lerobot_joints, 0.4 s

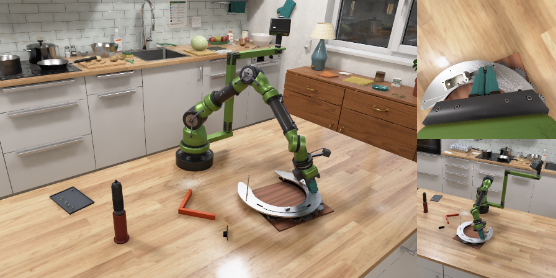R joints -33 43 -29 93 46 57 67, 492 193 52, 16 42 -89, 93 -36 0, 6. Camera 1101 -796 747, -71 56 -42, 61 79 3
{"j1.pos": -33.1, "j2.pos": 43.5, "j3.pos": -28.9, "j4.pos": 92.6, "j5.pos": 46.1, "j6.pos": 56.8, "j7.pos": 66.6, "grip.pos": 6}

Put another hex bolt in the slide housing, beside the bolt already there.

{"j1.pos": -32.8, "j2.pos": 43.8, "j3.pos": -28.7, "j4.pos": 92.5, "j5.pos": 46.2, "j6.pos": 56.9, "j7.pos": 66.3, "grip.pos": 0}
